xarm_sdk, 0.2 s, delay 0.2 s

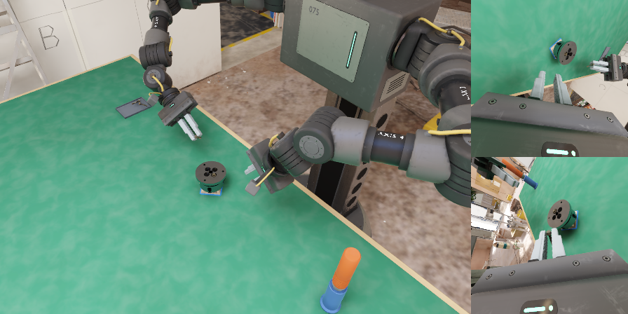R 487 -147 131, -2 89 -45, 75 -29 -60, 11. L 487 115 178, 0 -57 -82, 0 -82 57, 18. Base. Camera 885 548 827, -44 -56 -71, -78 62 0
right.set_servo_cartesian([487.2, -146.9, 131.4, -127.0, -41.6, 27.8])
right.set_gripper_position(82)
left.set_servo_cartesian([487.3, 114.9, 178.0, 145.4, 0.2, 0.0])
left.set_gripper_position(142)
base.move(0.0, 0.0, 0.0)

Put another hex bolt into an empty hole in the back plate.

right.set_servo_cartesian([481.7, -82.5, 117.6, -169.3, -74.1, 80.0])
right.set_gripper_position(2)
left.set_servo_cartesian([487.5, 115.1, 177.8, 145.3, 0.1, -0.1])
